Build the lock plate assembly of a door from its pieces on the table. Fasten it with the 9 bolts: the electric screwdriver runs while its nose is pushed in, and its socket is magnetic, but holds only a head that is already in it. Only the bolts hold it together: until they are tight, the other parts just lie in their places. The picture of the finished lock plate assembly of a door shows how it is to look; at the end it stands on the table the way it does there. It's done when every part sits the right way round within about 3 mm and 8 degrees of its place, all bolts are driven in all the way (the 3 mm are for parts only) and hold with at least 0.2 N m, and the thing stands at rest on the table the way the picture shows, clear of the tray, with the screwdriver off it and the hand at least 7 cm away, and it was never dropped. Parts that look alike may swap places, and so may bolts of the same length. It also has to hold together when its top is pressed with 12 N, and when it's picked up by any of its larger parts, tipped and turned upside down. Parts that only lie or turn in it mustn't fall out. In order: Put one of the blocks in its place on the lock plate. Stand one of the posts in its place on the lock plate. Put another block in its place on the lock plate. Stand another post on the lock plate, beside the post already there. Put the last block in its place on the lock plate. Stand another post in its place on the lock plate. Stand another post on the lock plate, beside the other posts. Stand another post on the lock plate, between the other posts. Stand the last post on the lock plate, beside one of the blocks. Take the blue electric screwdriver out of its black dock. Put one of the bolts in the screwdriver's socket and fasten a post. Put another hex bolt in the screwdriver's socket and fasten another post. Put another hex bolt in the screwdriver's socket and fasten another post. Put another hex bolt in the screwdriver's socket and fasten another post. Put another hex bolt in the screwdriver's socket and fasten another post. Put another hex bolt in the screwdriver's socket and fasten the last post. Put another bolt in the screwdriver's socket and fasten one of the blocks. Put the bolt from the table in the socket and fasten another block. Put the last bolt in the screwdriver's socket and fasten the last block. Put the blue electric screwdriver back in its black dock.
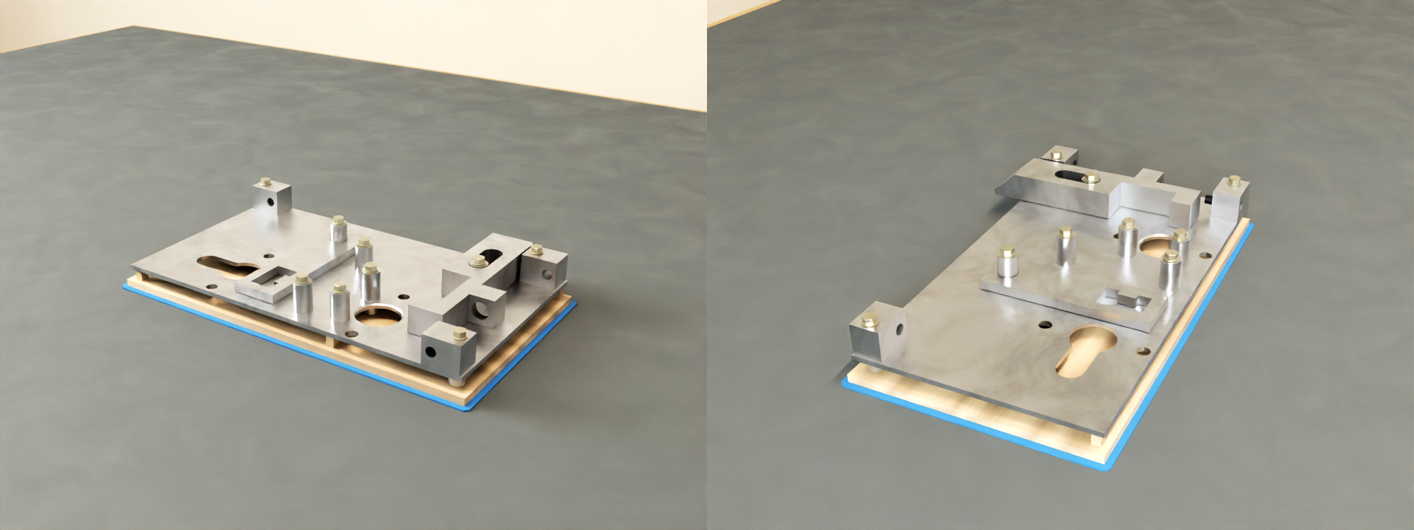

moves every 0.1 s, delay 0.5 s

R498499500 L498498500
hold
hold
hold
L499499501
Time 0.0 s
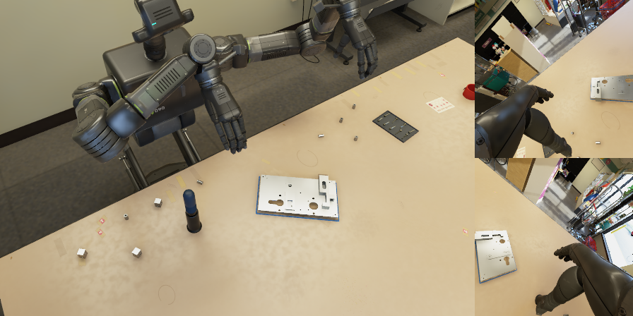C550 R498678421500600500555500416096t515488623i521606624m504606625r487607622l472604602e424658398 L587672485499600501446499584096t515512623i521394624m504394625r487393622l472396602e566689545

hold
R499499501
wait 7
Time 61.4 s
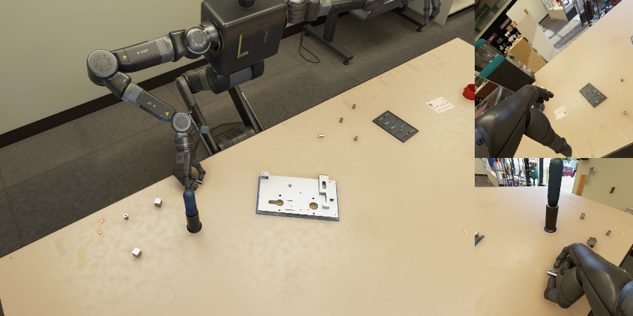C550 R470765441545587481461499408008t518530606i518563608m506543574r490540566l479539560e394687500 L658672562499600500446499584096t515512623i521394624m504394625r487393622l472396602e638689622

Rt500500499i500499499r500500499
Rt500501499m500500497r500500497l500500498
hold
Rt500502500i500498500m500500497r500500497l500500497
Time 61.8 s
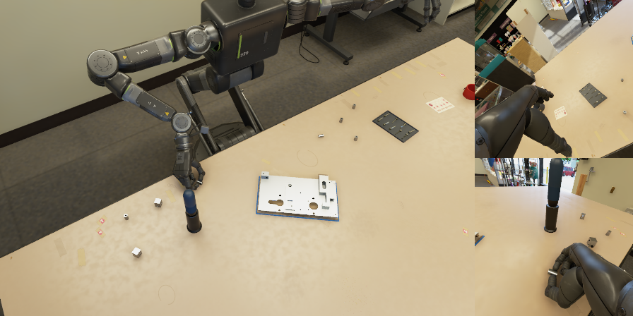C550 R470765441545587480461499408003t518533606i518558608m506543574r490540566l479539560e394687500 L658672562499600500446499584096t515512623i521394624m504394625r487393622l472396602e638689622

Rm500500497r500501497
Rl500501498
hold
Rm500500499
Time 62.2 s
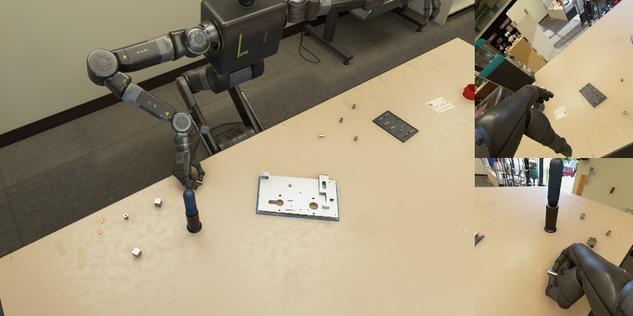C550 R470765441545587480461499408002t518533606i519557607m506543573r490540564l479539559e395686499 L658672561499600501446499584096t515512623i521394624m504394625r487393622l472396602e637689623

Rl500500499
hold
hold
hold
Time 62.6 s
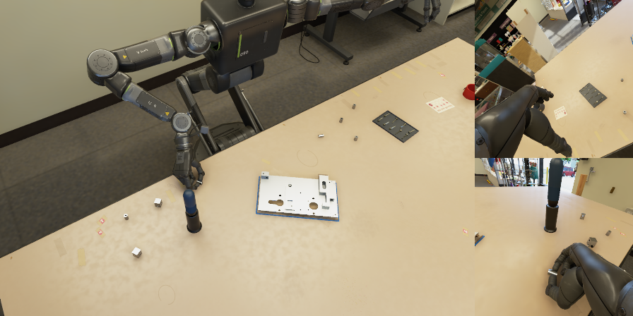C550 R470765441545587480461499408001t518534606i518557608m507543568r490541561l478540555e394686500 L658672562499600500446499584096t515512623i521394624m504394625r487393622l472396602e637688623

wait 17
R499499500
R499493500
R500485499i501498499
R502476499501498502500t500503499i501497498
R504471499502497505500
R513472497504495509500
R522477494505492513500i500497499
R529483493505491515500
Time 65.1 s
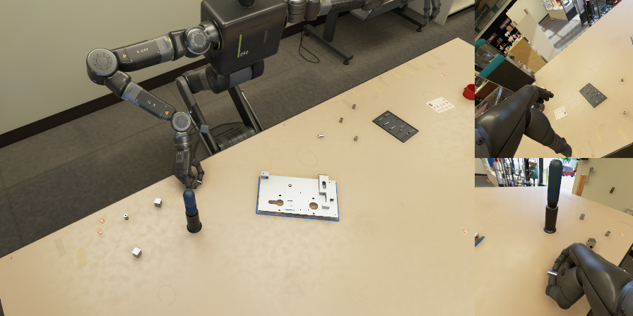C550 R470763441545587481461499408001t518534606i518557608m507543568r490541561l478540555e394685500 L658672561499600501446499584096t515512623i521394624m504394625r487393622l472396602e637689623

R532487492505491516500
R536490492504490516500
R538491491504490516500
R540493491503491516500
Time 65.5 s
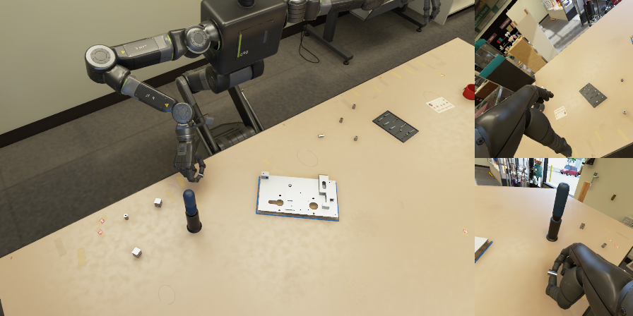C550 R475752439535593488468500405001t518534606i519556608m507543568r490541561l478540555e395686499 L658672562499600500446499584096t515512623i521394624m504394625r487393622l472396602e637688623

R543494491502491516500
R544495492501491517500
R546495492501491517500
R547496491501491517500
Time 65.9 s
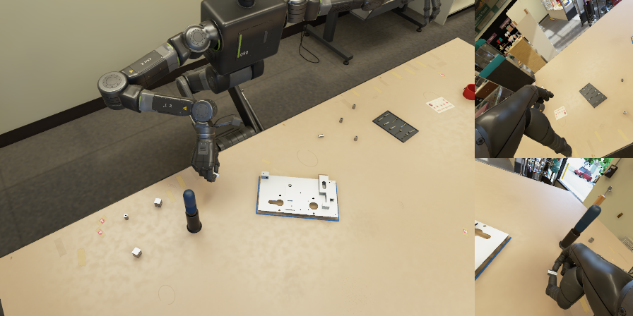C550 R488747436514599498481500402001t518534606i519556608m507543568r490541561l478540555e409703483 L658672561499600501446499584096t515512623i521394624m504394625r487393622l472396602e637688623

R547498491500491516500
R548499490499491516500
R549500489498490516500
R550500488498490516500
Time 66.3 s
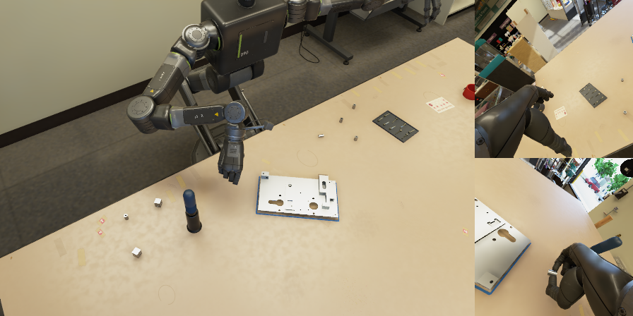C550 R506746433489599501494500400001t518534606i519556608m507543568r490541561l478540555e436712469 L658672561499600501446499584096t515512623i521394624m504394625r487393622l472396602e637688623

R550501488497490516500
R548503489497491515500
R547506490496491515500
R542508490496491514500
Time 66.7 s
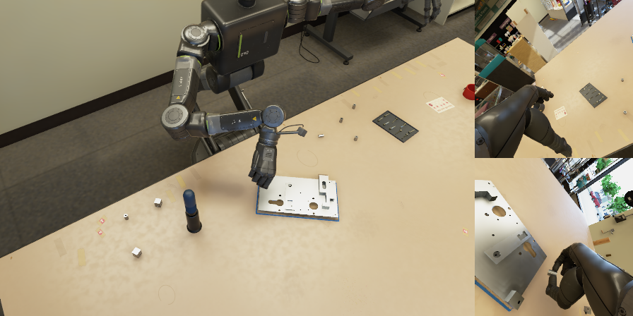C550 R526745428466594498508501400001t518534606i519556608m507543568r490541561l478540555e463712463 L658672561499600501446499584096t515512623i521394624m504394625r487393622l472396602e637688623

R537510491496491512500
R526515492496493509500
R516519495497495506500e526504514
R506520497498497503500
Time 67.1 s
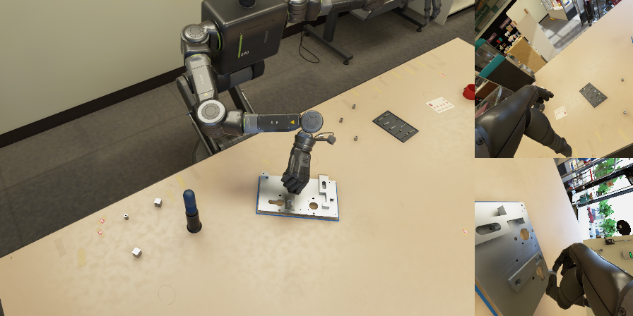C550 R546746423445583490520501402001t518534606i519556608m507543568r490541561l478540555e489708466 L658672561499600501446499584096t515512623i521394624m504394625r487393622l472396602e637688623

R501516498
R498509499
hold
hold
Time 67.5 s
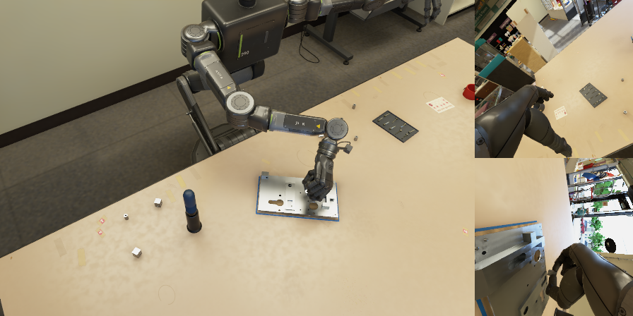C550 R559752420434572480530501404001t518534606i519556608m507543568r490541561l478540555e507707474 L658672561499600500446499584096t515512623i521394624m504394625r487393622l472396602e638689623

hold
hold
hold
hold
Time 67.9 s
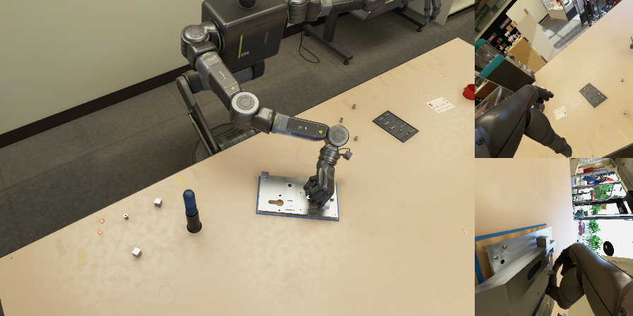C550 R559756419434572479531500405001t518534606i519556608m507543568r490541561l478540555e507709475 L658672561499600501446499584096t515512623i521394624m504394625r487393622l472396602e638689622

Rt501503499
hold
hold
hold
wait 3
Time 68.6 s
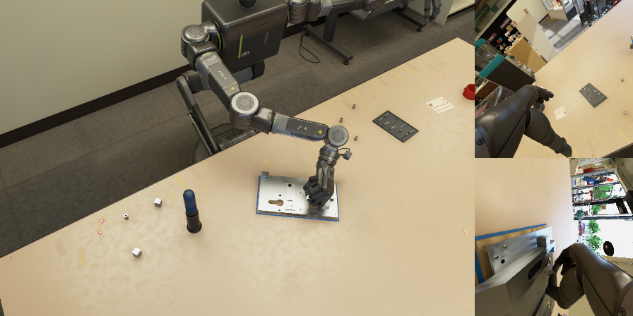C550 R559757419434572479531500405001t518534607i519556608m507543568r490541561l478540555e507709475 L658672561499600501446499584096t515512623i521394624m504394625r487393622l472396602e638689622

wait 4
R498501501
R498503501
R497503500
R497502500t500502499i500498500
Rt500501500i500499500
Rt500499500i500501500
hold
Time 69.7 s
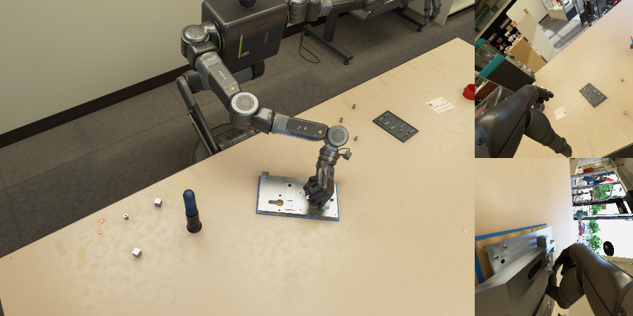C550 R559757419434572479531500405000t518534607i519556608m507543568r490541561l478540555e507710475 L658672561499600501446499584096t515512623i521394624m504394625r487393622l472396602e638689622

Rt500498500i500502499
Rt500497500i500503500
Rt500494500i499506500m500500501r500500501l500500501
Rt500495501i499507500m500500502r500500502l500500502
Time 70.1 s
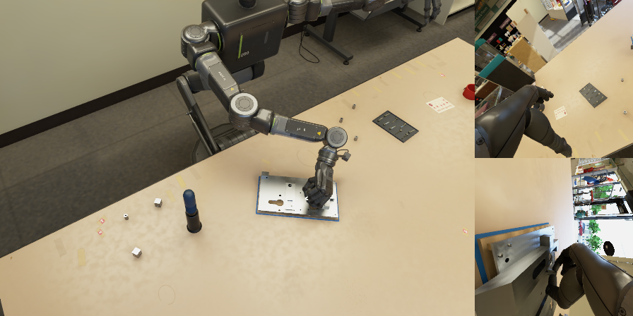C550 R558758419434572479531500405001t518534607i518556609m507543568r490541561l478540555e507710475 L658672561499600501446499584096t515512623i521394624m504394625r487393622l472396602e638689622

Rt499498500m500500504r500499503l501499503
Rm500500504r500499503l501499503
Rm500500503r500500502
Rm500500502r500500502l500500502
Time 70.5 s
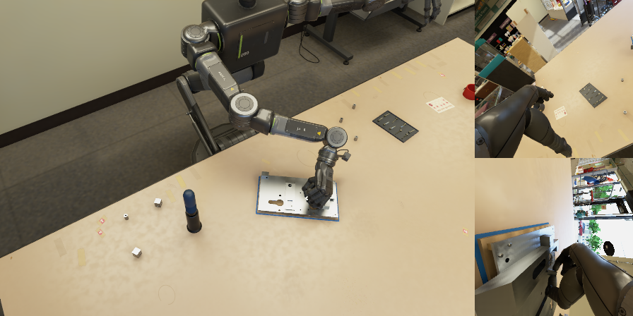C550 R558758419434572479531500405005t518531607i518559608m507543568r490541561l478540555e507710475 L658672561499600501446499584096t515512623i521394624m504394625r487393622l472396602e638689622

hold
hold
hold
hold
